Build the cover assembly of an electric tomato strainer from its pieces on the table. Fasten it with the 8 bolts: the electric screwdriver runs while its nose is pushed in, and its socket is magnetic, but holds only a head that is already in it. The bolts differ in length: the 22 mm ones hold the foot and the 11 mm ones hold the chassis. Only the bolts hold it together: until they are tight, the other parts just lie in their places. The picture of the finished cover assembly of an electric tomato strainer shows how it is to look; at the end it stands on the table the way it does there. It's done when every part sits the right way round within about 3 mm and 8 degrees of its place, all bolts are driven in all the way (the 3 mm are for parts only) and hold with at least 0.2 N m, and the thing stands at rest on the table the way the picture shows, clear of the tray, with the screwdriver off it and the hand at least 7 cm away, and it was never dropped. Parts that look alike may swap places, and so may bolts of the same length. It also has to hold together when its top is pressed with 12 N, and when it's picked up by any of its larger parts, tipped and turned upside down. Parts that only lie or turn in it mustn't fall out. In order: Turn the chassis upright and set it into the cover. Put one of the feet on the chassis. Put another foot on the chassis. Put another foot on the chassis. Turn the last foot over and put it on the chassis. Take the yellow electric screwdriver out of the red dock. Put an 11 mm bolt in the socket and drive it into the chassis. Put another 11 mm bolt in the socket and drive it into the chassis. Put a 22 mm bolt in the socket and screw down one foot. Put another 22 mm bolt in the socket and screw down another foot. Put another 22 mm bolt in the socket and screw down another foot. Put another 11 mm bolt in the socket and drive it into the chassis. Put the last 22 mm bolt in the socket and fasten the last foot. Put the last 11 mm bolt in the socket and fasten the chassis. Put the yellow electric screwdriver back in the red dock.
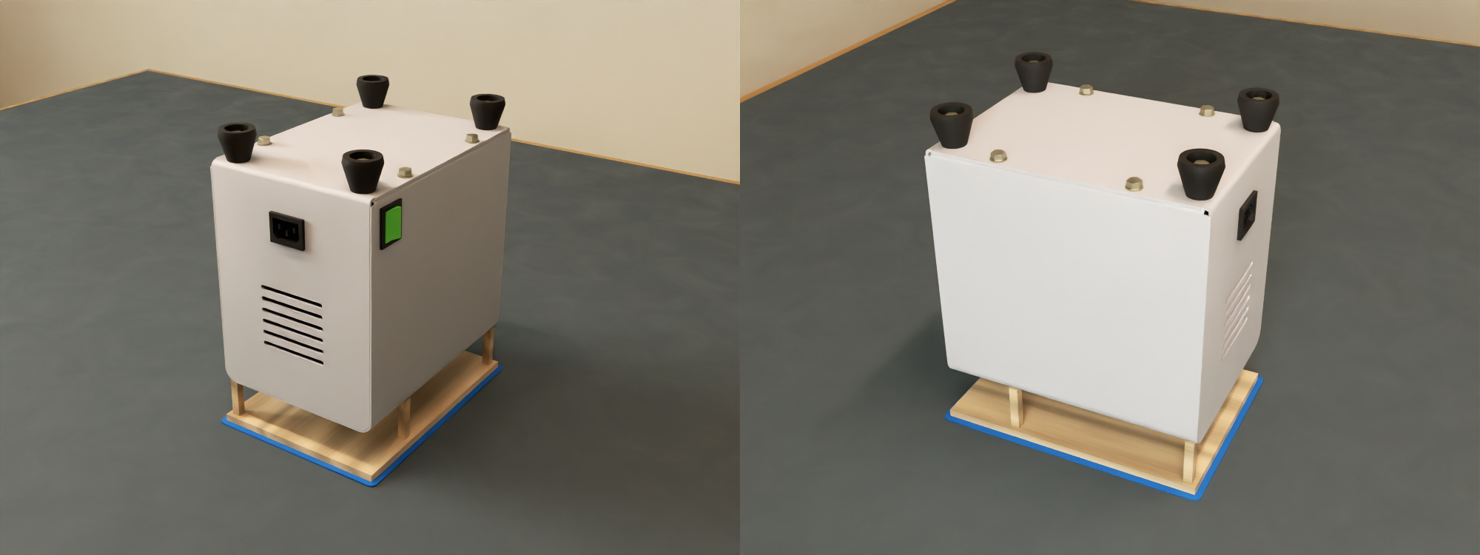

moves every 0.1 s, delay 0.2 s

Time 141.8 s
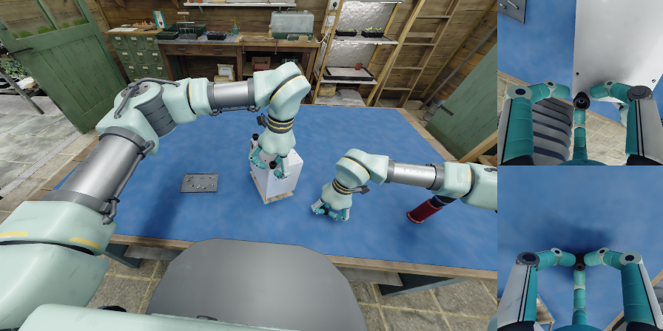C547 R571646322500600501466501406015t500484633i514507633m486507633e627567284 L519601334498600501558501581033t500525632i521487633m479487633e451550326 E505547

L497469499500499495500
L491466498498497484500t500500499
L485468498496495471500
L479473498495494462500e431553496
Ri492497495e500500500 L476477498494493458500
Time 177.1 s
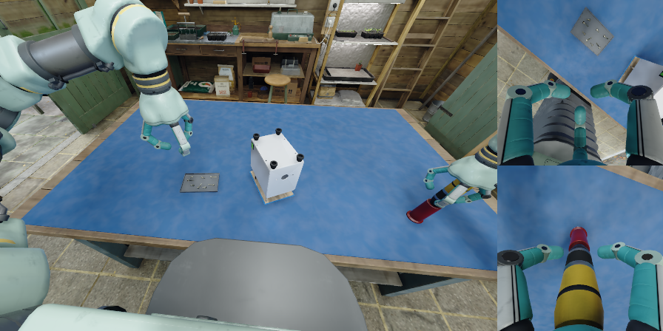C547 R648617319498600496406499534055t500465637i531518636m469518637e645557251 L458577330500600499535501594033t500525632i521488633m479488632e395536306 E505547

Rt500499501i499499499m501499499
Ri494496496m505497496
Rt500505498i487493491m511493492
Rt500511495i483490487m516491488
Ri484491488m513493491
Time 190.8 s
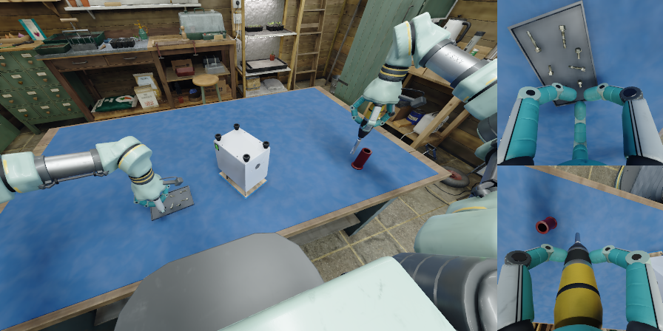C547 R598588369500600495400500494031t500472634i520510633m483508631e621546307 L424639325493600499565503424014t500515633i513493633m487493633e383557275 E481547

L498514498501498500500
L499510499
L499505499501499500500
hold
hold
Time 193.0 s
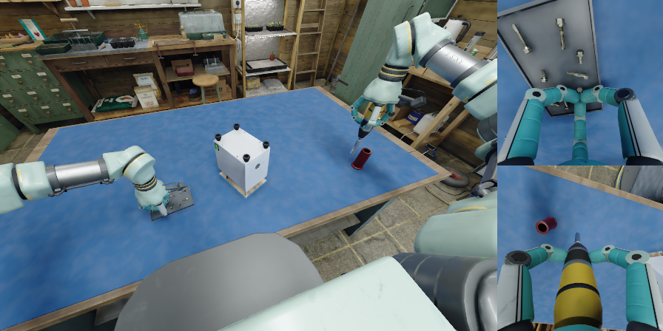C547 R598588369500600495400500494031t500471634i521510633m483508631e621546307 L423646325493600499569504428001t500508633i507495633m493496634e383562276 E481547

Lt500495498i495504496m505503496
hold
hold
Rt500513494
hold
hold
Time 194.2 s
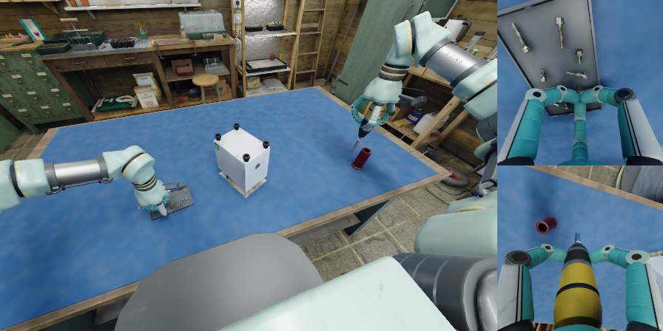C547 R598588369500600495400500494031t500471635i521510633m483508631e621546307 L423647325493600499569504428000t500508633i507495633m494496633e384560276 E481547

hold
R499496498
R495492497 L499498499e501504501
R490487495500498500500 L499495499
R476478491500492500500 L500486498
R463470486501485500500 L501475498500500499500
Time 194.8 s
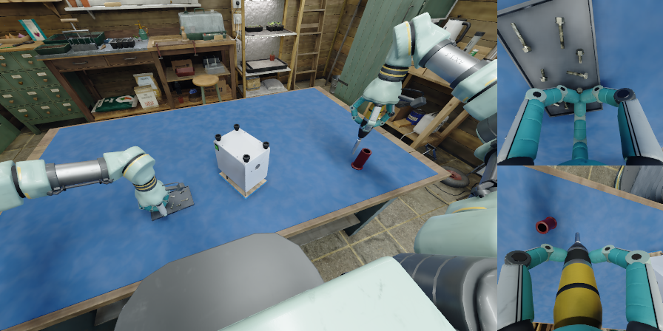C547 R598587368500600495400500494031t500471635i521510633m483508631e621546307 L423647325493600499569504428000t500508633i507495633m494496633e384560276 E481547

R451468481501476501500 L506462497503499494500
R445470477502468501500 L512454496505498487500
R443472476501462502500 L519450492509497478500
R443473476501458502500 L524450490512496470500
R446475478501457502500 L528454489514496465500
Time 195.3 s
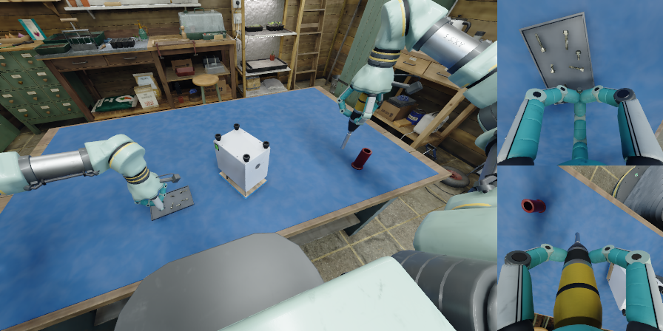C547 R581576362501600497407499464031t500471635i521510633m483508631e618541309 L426634324502600502570500429000t500508633i507495633m494496633e381555273 E481547

R449478479502456501500 L529458489514496462500
R453481480502457501500 L530462491514496461500
R455483480501457501500 L531464492514496461500
R456484481501457501500 L531465493514496461500
R456484482501456501500 L532466494513496460500
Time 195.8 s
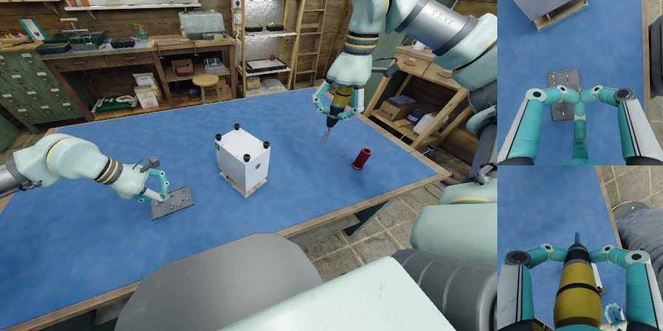C547 R559568354501600499446500416031t500471635i521510633m483508631e612534314 L440615321549584522569479431000t500508633i507495633m494496633e368561254 E481547

R456484483502456501500 L535466494513497460500
R456484484502457501500 L539467495512498461500
R457485484501457500500 L540468497511498465500i495505496
R457486484501457500500 L540471499508498471500
R457487482501457500500 L535476501505499481500
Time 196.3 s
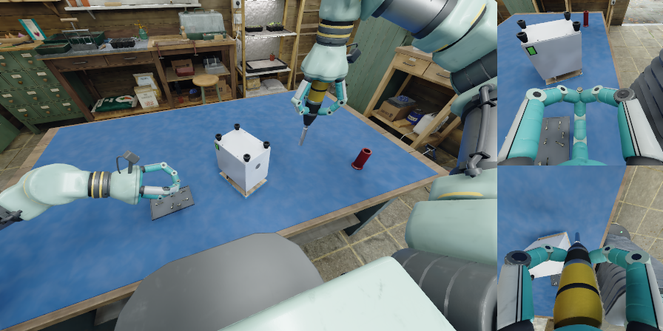C547 R540562347500600501507501400031t500471635i521510633m483508631e602527319 L456600319583541537553457427000t500508633i507495633m494496633e365577241 E481547

R456486481502457500500 L529482502503500489500
R455486480502457499500 L520488502
R453486480502457499500 L513493502
R451487480501457499500
R449487479501457499500 L503498500
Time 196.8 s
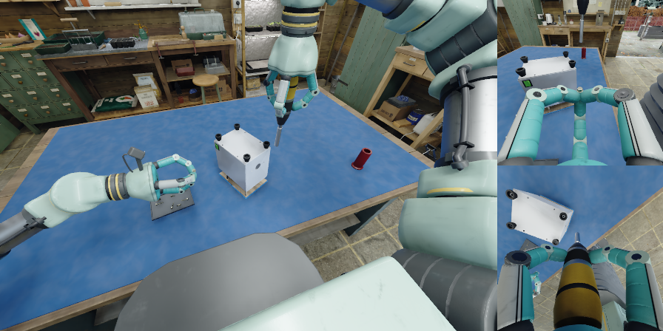C547 R522557340501600503565502424031t500471635i521510633m483508631e588520323 L468591320590519540544451425000t500508633i507495633m494496633e369587243 E481547

R446487477501457499500m517489484
R443487475501458499500
R440487474501461499500
R439488475501466499500t500514493
R444491477501474499500
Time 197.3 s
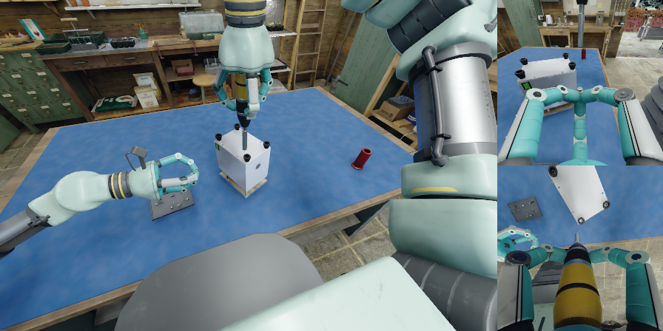C547 R499553331501600505597500477031t500471635i520510633m483508631e569512326 L469591321590519540544451425000t500508633i507495633m494496633e370587245 E481547

R452495480500483499500
R464500485
R473504489500497501500 L502498499
R483505493
R490503495
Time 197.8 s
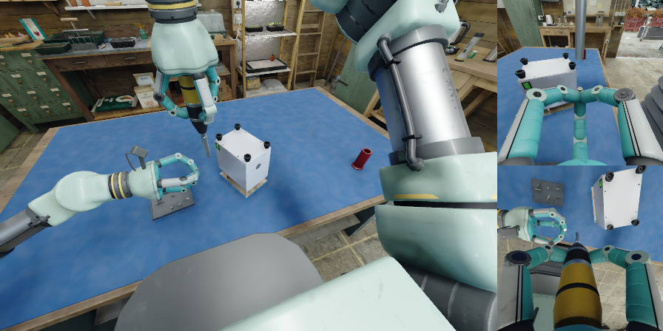C547 R478551323502600506600498507031t500471635i520510633m483508631e547507324 L469591321590519540544451425000t500508633i507495633m494496633e370587245 E481547

hold
R499499498
hold
hold
hold
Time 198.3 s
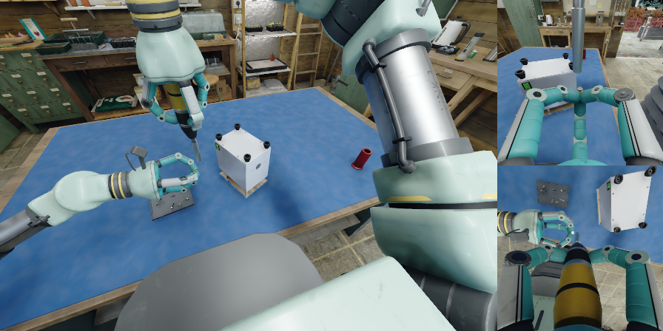C547 R474553321501600506600499507031t500471635i520510633m483508631e542508324 L469591321590519540544451425000t500508633i507495633m494496633e370587245 E481547

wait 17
R500500498
R498503497
R495508495499500499500
R494511495
R495512495
R498510497499500500500
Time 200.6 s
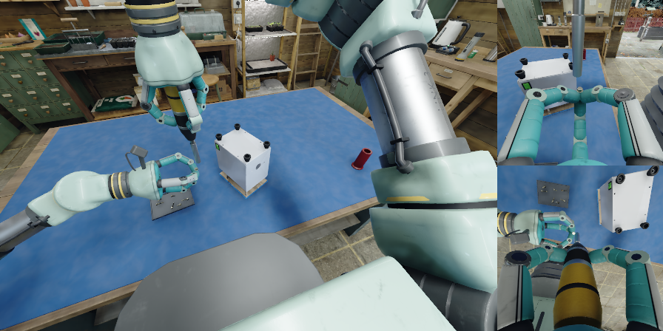C547 R473554321501600505600499507031t500471635i520510633m483508631e541509324 L469591321590519540544451425000t500508633i507495633m494496633e370587245 E481547

R500507498
hold
R501501499500506500500
R500500498500514500500
R500500498500521500500
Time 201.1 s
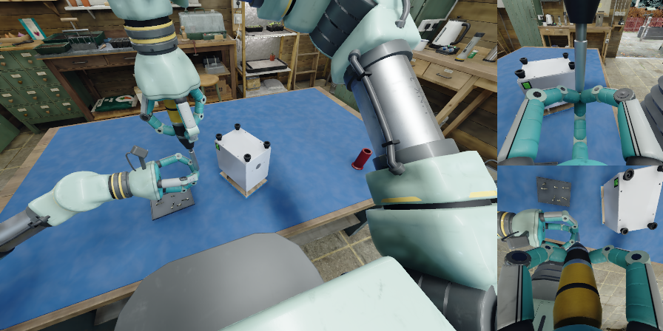C547 R471559320502600504600498507031t500471635i520510633m483508631e539512326 L469591321590519540544450425000t500508633i507495633m494496633e370587245 E481547

R500500497500523500500
R501499498500524500500
R501499498500524500500e496508504
R501499498500524500500
R500500498500524500500
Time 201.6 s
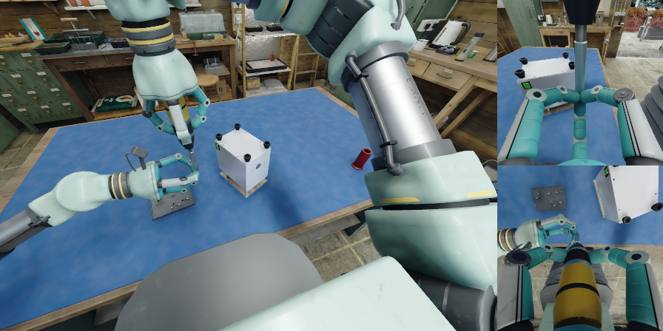C547 R471559319503600503598498481031t500471635i520510633m483508631e538512326 L469591321590519540544451425000t500508633i507495633m494496633e370587245 E481547

R500500499500524500500i479488483 Li495506495
R500500498500523500500 Lm505503496
R500500498500523500500
R501500499500523500500
R500500499500524500500
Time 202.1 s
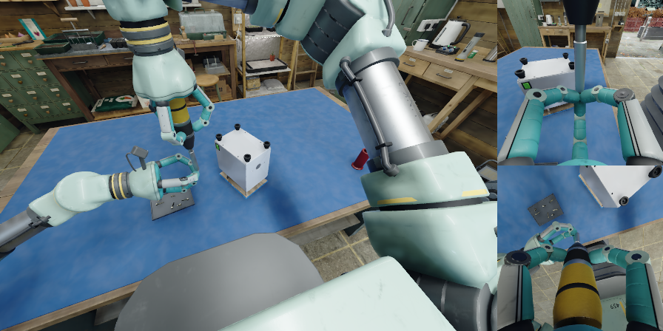C547 R470559319504600502585498448031t500471635i520510633m483508631e536514327 L469591321590519540544451425000t500508633i507495633m494496633e370587245 E481547

R500499499500524500500
R500499499500524500500
R500499499501524500500 Lm505503497
R500499499501524500500
R500499499500523500500m517489485
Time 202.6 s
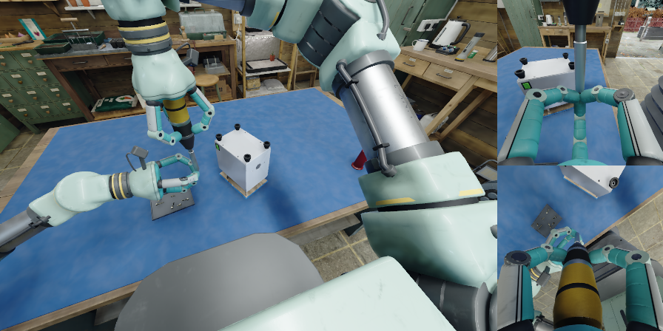C547 R470559319504600501563498422031t500471635i520510633m483508631e535516327 L469591321590519540544451425000t500507633i507495633m494496633e370587245 E481547

R500499499500523501500i479487483
R500499500500524500500
R500499500500524500500
R500499500500524500500
R500499499500523500500
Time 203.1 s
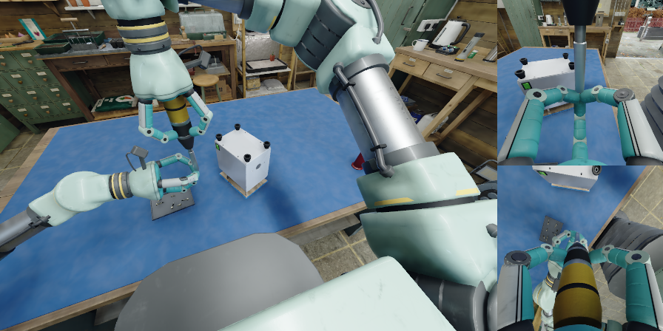C547 R469559319503600499532498405031t500471635i520510633m483507631e534517328 L469591321590519540544451425000t500508633i507495633m494496633e370587245 E481547

R501499499501522500500
R501499499501511500500
R502499499500499500500 Li495507494
R502499499500489500500
R503499499500486500500 Lm504502497
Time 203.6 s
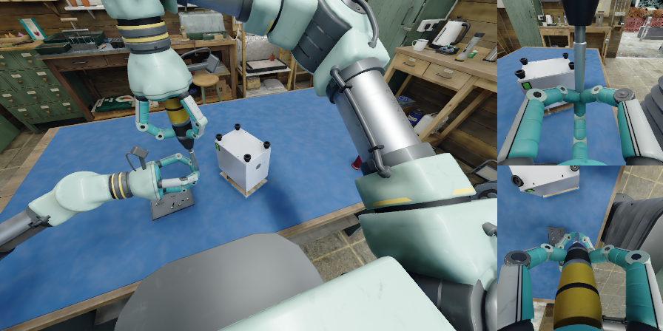C547 R468559319503600499502499400031t500471635i520510633m483507631e534519328 L469591321590519540544451425000t500508633i507495633m494496633e370587245 E481547

R503498499500489500500 Lt500496497m504502498
R502497499
R502497499
Ri480487483
hold
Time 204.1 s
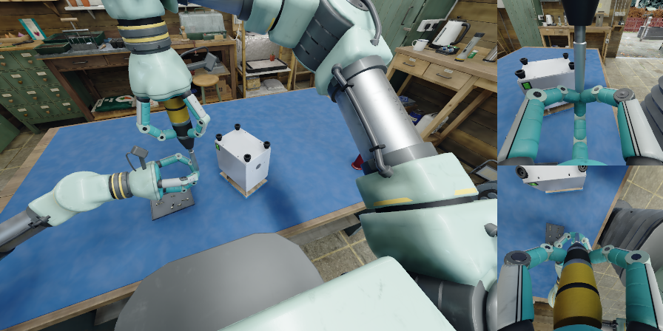C547 R469559319503600499516498401031t500471635i520510633m483507631e534518328 L469591321590519540544451425000t500508633i507495633m494496633e370587245 E481547

hold
hold
Li495506495m505503496
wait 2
R502499499
hold
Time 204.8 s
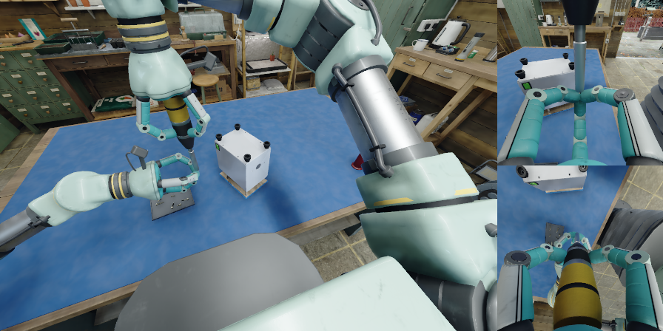C547 R469559319503600499516498401031t500471635i520510633m483507631e534518328 L469591321590519540544451425000t500508633i507495633m494496633e370587245 E481547

R501500500
R501500500501496500500
R502500499501489500500e498503501
R502499498500482500500 Lm504502497
R503499498500478500500
R503499498500476500500
R503499498500476500500
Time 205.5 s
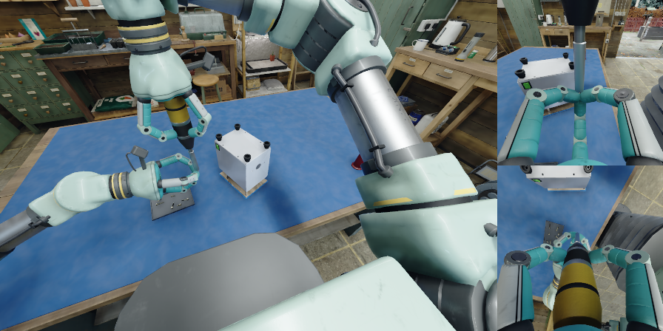C547 R469559319503600499526498403031t500471635i520510633m483507631e534518328 L469591321590519540544450425000t500508633i507495633m494496632e370587245 E481547

R503499499500476500500
R503499499500476500500
R503499499500476501500
R503499499500477501500
R503499499500477501500
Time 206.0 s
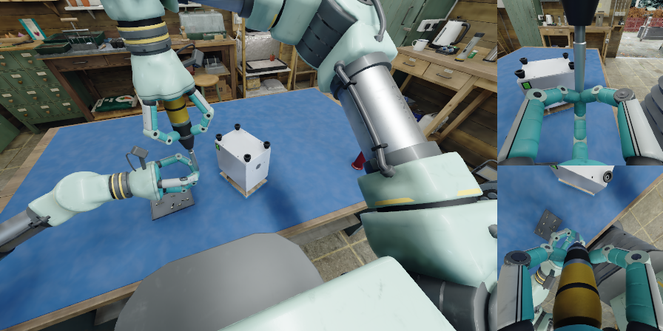C547 R469559319504600500557498418031t500471635i520510633m483507631e535516327 L469591321590519540544450425000t500508633i507495633m494496632e370587245 E481547

R503499499500477500500
R503499499500476500500
R503500500500476500500 Lm505502498
R503500500500476500500t500515493
R503499500500476500500
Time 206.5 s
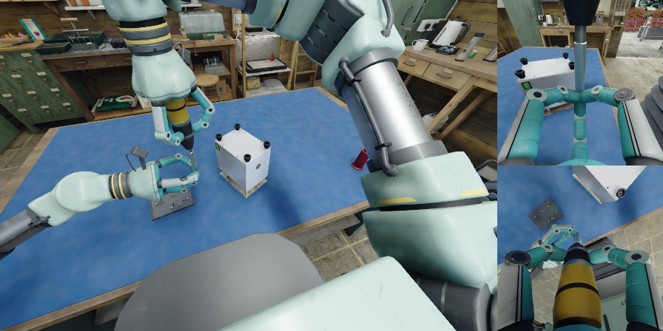C547 R470559319504600502582498442031t500471635i520510633m483507631e536514327 L469591321590519540544451425000t500508633i506495633m493496632e370587245 E481547

R503499500500476501500
R503499500500477501500
R502499500500477500500
R502499500501477500500
R502499500500476500500
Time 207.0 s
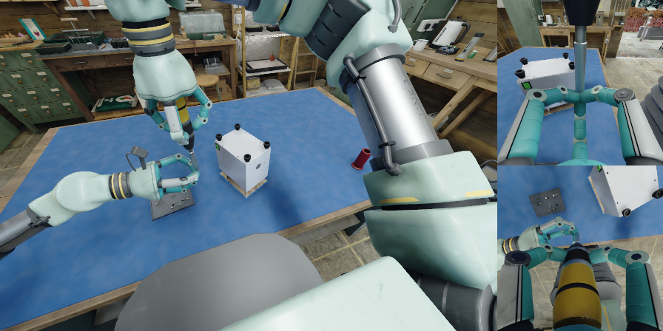C547 R471559319503600503597498474031t500471635i520510633m483507631e538513326 L469591321590519540544451425000t500508633i506495633m493496633e370587245 E481547

R502499500500476501500
R502499501500482501500
R502499500500495501500
R502499499500507500500
R501499498500514500500
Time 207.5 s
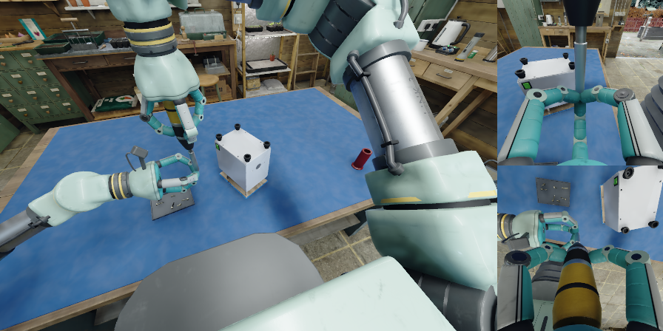C547 R471559320502600504600498507031t500471635i520510633m483507631e539512326 L469591321590519540544451425000t500508633i506495633m494496633e370587245 E481547

R501498498500513500500
R501497498500509501500
hold
R501497499
hold
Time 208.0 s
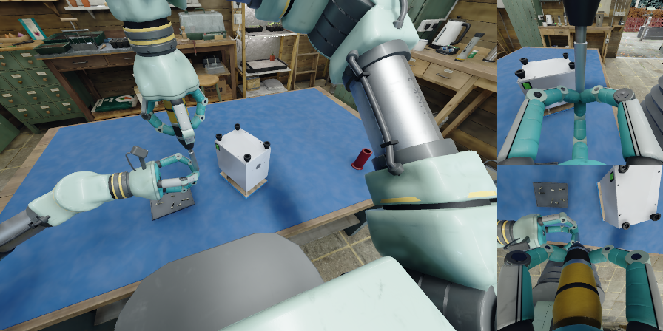C547 R471559320502600503600498495031t500471635i520510633m483507631e538512326 L469591321590519540544451425000t500508633i507495633m494496633e370587245 E481547

hold
hold
hold
R502498499
hold
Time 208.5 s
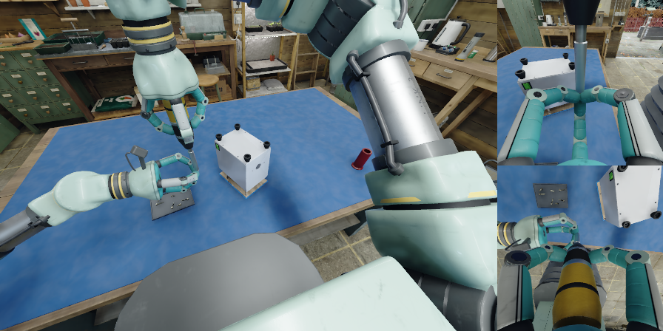C547 R471559320502600503600498494031t500471635i520510633m483507631e538512326 L469591321590519540544451425000t500508633i507496633m494496633e370587245 E481547

R502497499 Lm505503496
R502496499
R503493500500498500500
R505489501501496500500e501498499
R509486503501493500500
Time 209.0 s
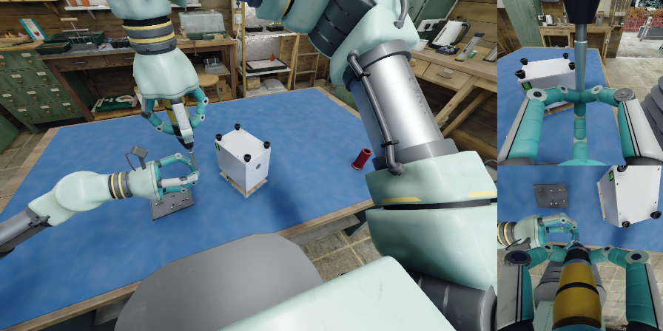C547 R471558320502600503600498494031t500471635i520510633m483507631e538512326 L469591321590519540544451425000t500508633i507496633m494496633e370587245 E481547

R512485504500491500500t500515492
R512486504500491500500
R510489503500492500500
R506492501
hold
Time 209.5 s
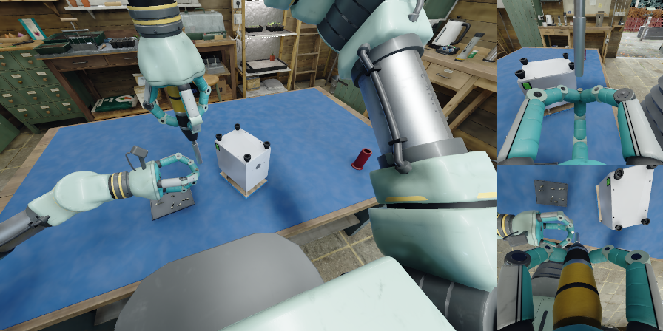C547 R474554321502600504600498504031t500471635i520510633m483507631e541510325 L469591321590519540544451425000t500508633i507496633m494496632e370587245 E481547

R502497499500499500500
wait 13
Ri481487484
hold
R500500499
R498502498
R495506496
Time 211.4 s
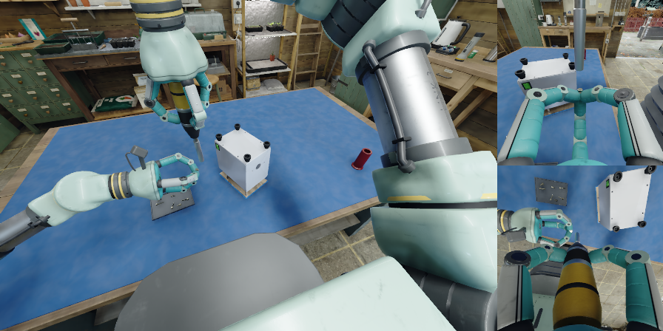C547 R475553322502600504600498508031t500471635i520510633m483507631e542508324 L469591321590519540544451425000t500508633i507496633m494496632e370587245 E481547

R492510494
R491511494 Li494505495
R493511495m517489486
R497508497
R500505498
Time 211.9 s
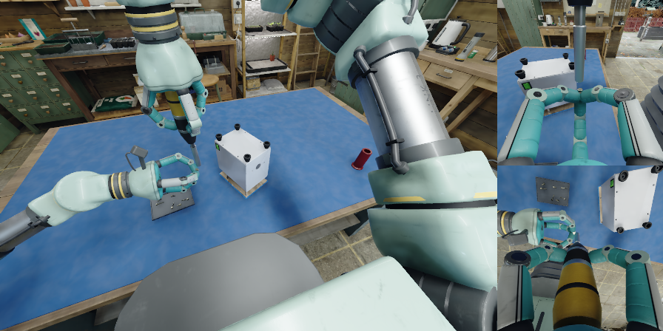C547 R472556321502600504600498508031t500471635i520510633m483507631e539511325 L469591321590519540544451425000t500508633i507496633m494496632e370587245 E481547

R502501498500506501500 L502498499
R502500498500513501500
R501500498500520500500 Li495505495
R500500498500523500500
R500500498500524500500
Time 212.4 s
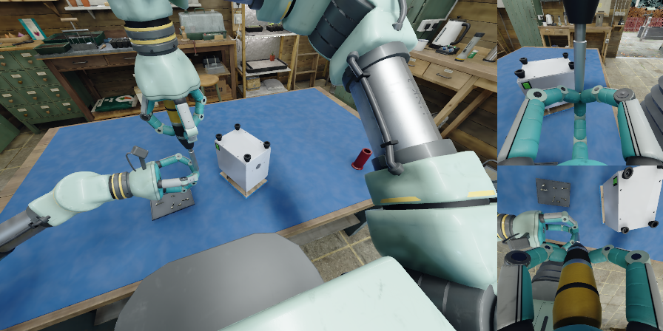C547 R471559320502600504600498502031t500471635i521509633m483507631e538512326 L469591321590519540544451425000t500508633i507496633m494496633e370587245 E481547

R500500498500524500500
R501500498500523500500
R501500498500523500500
R500500498500524500500
R500500498500524500500 Li495506495m504503497
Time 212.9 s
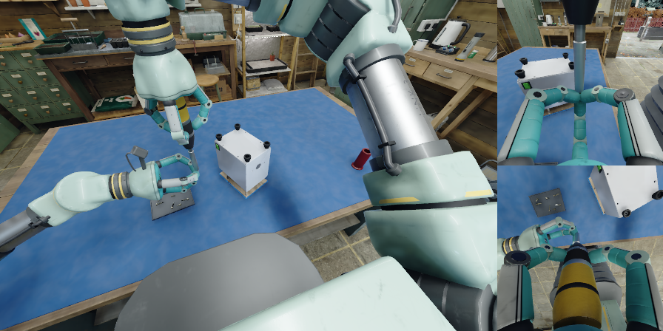C547 R470559319503600503595498468031t500470635i521509633m483507631e537513326 L469591321590519540544451425000t500508633i507495633m494496633e370587245 E481547

R500500498500524500500
R500500499500523500500 Lm505503497
R500500499500523500500
R500500499500524500500
R500500499500524500500
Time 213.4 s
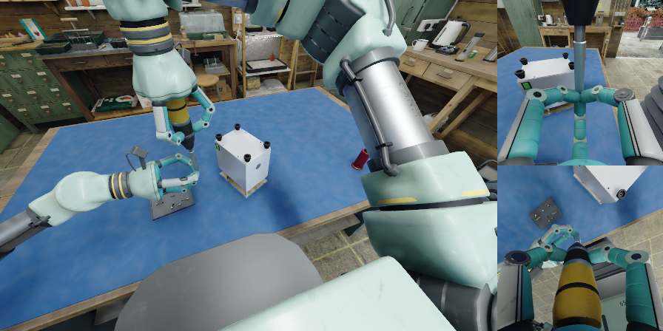C547 R470559319503600501578498438031t500470635i521509633m483507631e536514327 L469591321590519540544451425000t500508633i507495633m494496633e370587245 E481547

R500499499501524500500m516489486
R500499499501524500500e496509503
R500500499500524500500 Lm504502497
R500500499500524500500
R500500499500523500500
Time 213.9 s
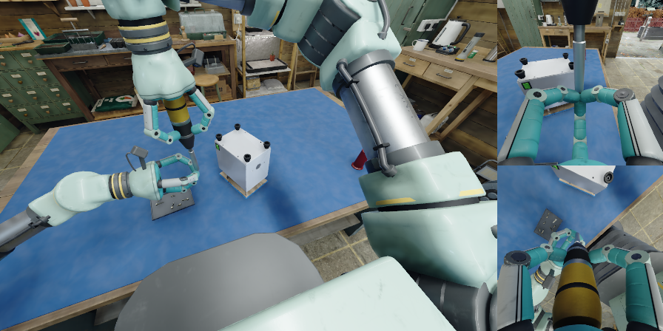C547 R469559319504600501552499415031t500470635i521509633m483507631e535516327 L469591321590519540544451425000t500508633i507495633m494496633e370587245 E481547

R500499499500523500500
R500499499500523500500
R500499499500524500500
R500500500500524500500
R501500500500514501500
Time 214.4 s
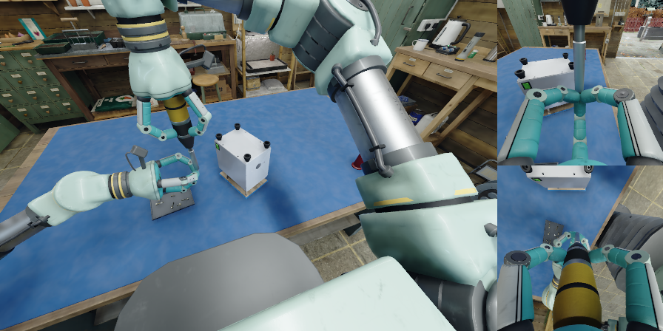C547 R469559319503600499521498402031t500470635i521509633m483507631e534518328 L469591321590519540544451425000t500508633i507495633m494496633e370587245 E481547

R501500499500501501500
R502500499501490500500
R502499498501485500500
R502498498500487500500 Lm504502498
R502497499
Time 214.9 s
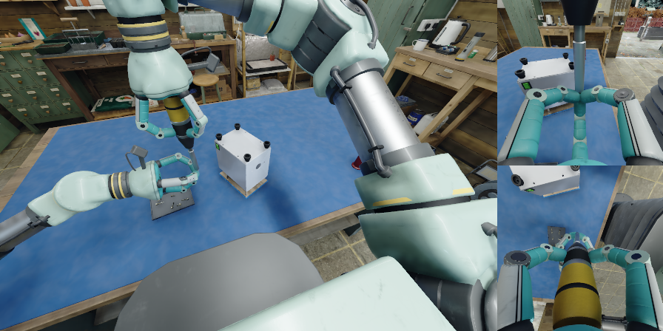C547 R468559319503600498505498400031t500470635i521509633m483507631e534519328 L469591321590519540544451425000t500508633i507495633m494496633e370587245 E481547

hold
hold
hold
hold
hold
